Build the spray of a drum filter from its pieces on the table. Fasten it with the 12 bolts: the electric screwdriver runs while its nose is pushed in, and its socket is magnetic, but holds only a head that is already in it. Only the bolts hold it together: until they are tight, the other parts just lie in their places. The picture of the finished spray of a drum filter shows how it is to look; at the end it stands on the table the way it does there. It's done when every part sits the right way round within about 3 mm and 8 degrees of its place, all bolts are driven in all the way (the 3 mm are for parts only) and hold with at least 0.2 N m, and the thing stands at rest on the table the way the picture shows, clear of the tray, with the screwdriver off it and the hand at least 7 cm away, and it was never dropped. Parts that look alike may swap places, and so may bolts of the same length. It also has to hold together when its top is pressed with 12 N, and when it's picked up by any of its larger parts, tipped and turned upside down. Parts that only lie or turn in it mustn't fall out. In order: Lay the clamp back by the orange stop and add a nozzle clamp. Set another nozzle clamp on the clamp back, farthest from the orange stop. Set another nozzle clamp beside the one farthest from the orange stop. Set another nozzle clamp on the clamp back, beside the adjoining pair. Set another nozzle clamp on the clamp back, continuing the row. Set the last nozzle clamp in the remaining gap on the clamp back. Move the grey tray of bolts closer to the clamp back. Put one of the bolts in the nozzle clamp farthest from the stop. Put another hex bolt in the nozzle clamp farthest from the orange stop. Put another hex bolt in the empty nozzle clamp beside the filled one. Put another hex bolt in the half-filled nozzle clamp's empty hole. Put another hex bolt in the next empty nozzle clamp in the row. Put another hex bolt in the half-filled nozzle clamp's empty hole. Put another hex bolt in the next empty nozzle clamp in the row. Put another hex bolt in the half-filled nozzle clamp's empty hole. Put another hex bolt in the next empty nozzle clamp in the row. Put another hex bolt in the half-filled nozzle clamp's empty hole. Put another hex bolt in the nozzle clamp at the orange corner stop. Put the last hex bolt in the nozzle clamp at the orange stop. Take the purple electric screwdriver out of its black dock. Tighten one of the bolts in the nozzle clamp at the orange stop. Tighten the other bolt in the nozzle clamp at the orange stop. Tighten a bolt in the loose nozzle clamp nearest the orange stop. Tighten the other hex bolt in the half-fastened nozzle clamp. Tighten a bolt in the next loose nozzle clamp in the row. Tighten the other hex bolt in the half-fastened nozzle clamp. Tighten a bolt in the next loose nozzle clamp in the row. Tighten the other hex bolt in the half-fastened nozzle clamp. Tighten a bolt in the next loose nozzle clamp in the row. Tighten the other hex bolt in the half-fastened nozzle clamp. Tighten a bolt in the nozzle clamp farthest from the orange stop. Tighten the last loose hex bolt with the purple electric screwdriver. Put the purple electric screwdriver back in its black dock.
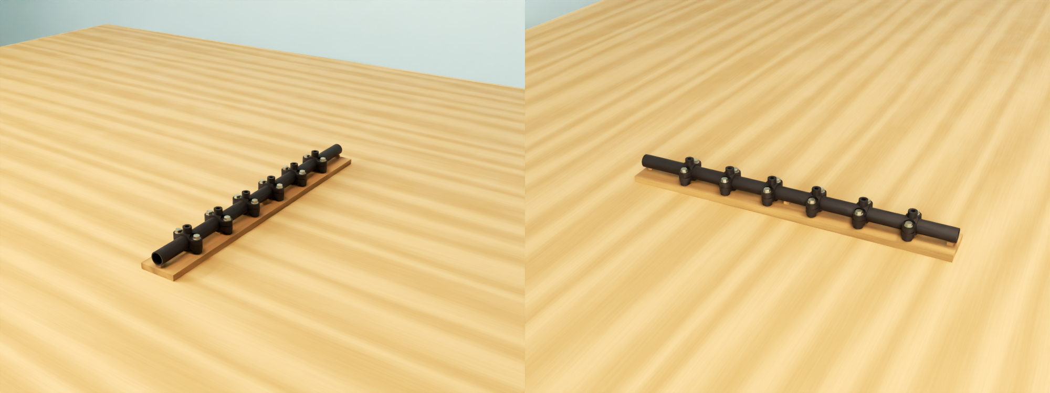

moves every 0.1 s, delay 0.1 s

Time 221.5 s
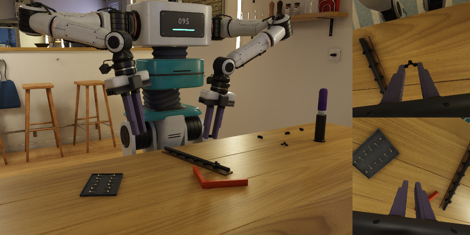C511 R475555489524597497565487575016e391472513 L531574542480598502584517552029e602475579

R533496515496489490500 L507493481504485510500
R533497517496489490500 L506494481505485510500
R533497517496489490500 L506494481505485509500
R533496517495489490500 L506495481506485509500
